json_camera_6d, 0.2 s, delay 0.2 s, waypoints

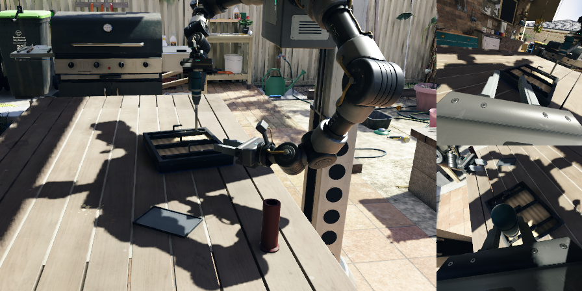R -81 -216 1554, -3 86 -50, -100 -2 1, 36. L 13 -1 1211, -85 -17 50, 53 -29 80, 40. Base. Camera 543, 2 -94 -34
{"right": {"position": [-0.081, -0.216, 1.554], "rotation": [0.001, -0.502, -0.865, -1.000, -0.024, 0.012], "gripper": 0.036}, "left": {"position": [0.013, -0.001, 1.211], "rotation": [-0.005, -0.942, -0.335, 0.526, -0.288, 0.800], "gripper": 0.040}, "base": [0.000, 0.000, 0.000]}

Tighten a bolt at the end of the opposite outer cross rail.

{"right": {"position": [-0.065, -0.226, 1.556], "rotation": [0.013, -0.504, -0.864, -1.000, -0.019, -0.004], "gripper": 0.026}, "left": {"position": [0.013, -0.001, 1.212], "rotation": [0.002, -0.942, -0.334, 0.526, -0.283, 0.802], "gripper": 0.041}, "base": [0.000, 0.000, -0.001]}
